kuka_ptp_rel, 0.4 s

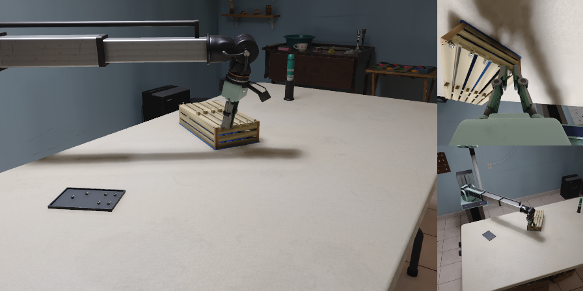R joints -38 90 252 252 10 -101 -149, 755 597 88, -26 2 -97, 12 -99 -6, 11. Torso joints 580. Base. Camera 1403 -390 449, -53 77 -35, 82 57 -1

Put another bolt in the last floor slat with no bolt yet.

PTP_REL {A1 0.06, A2 0.66, A3 0.0, A4 0.0, A5 0.02, A6 -0.66, A7 0.06}
GRIP(11.4)
